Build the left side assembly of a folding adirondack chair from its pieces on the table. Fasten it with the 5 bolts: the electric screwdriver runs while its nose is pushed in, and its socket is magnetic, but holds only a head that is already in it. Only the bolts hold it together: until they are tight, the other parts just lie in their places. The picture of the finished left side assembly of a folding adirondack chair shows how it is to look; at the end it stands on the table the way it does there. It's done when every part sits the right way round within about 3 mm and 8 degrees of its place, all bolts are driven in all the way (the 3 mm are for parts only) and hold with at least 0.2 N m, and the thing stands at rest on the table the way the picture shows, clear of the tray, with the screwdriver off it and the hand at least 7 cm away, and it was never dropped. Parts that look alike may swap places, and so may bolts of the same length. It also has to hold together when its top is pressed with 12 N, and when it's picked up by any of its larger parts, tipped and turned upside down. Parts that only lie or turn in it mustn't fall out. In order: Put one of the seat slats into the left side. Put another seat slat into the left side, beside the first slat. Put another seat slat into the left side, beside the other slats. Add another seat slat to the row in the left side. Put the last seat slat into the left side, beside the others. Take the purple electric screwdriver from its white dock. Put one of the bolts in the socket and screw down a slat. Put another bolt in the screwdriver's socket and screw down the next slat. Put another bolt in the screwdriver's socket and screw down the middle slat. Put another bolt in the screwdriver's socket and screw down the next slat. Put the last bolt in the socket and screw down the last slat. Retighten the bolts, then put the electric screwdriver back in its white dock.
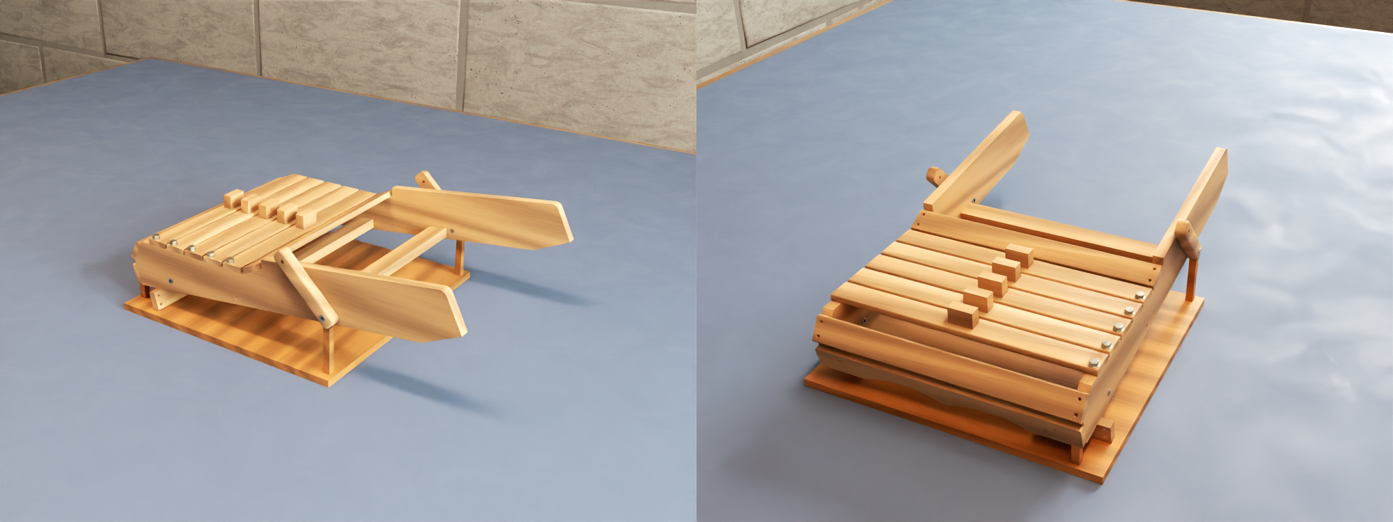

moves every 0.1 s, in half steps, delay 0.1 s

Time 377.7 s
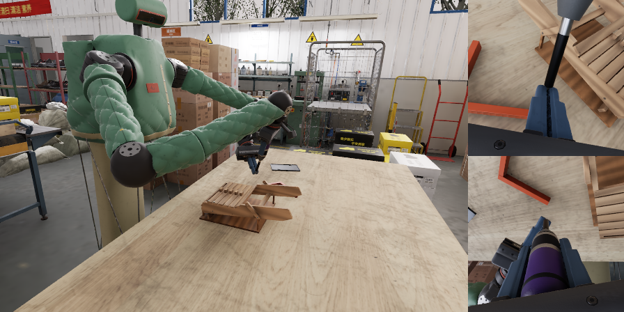C518 R532576503485588545451533419034e436559414 L528604517524561425405500469002e538553681

hold
hold
hold
L498498501500500500515
L498498501499500498510
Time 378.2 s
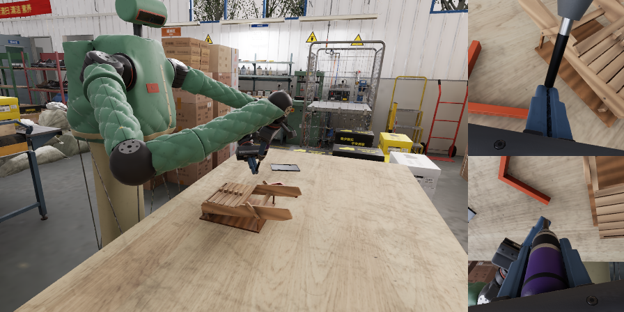C518 R532576503485588545451533419034e436557413 L528604517524562425405500469002e538553681

hold
hold
hold
hold
R499488498
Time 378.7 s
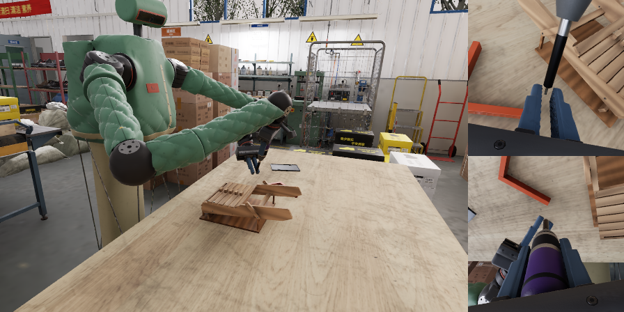C518 R532576503486588545451533419034e436558413 L528604517524561425405500469012e538554681

R501478493
R501470488
R502468486
R501474488
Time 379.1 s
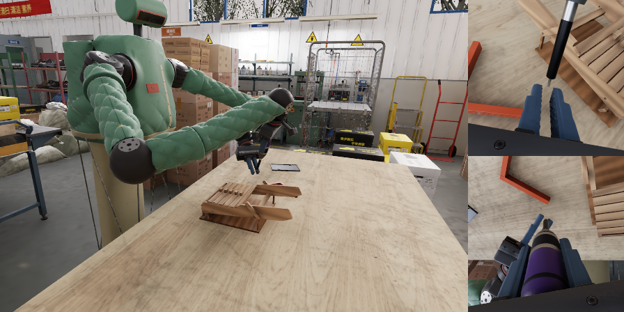C518 R533572501486588545451533419034e436555413 L528604517524561425405500469012e538554681

hold
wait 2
R498494501
hold
hold
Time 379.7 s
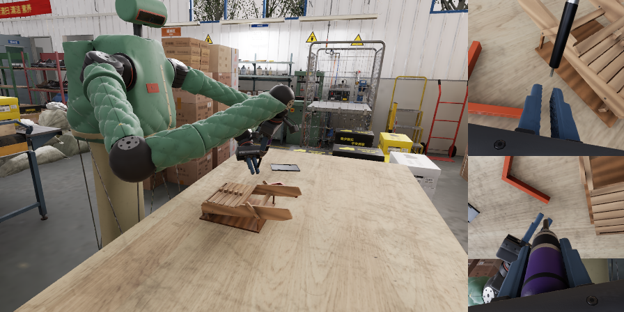C518 R533570500486588545451533419034e437555412 L528604517524561425405500469012e538554681

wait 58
L498496501500500500497
R493488494 L503494512501500502500
R487476486497500499500 L511494530503500503500
R471470469492500497500 L526496554506496508500
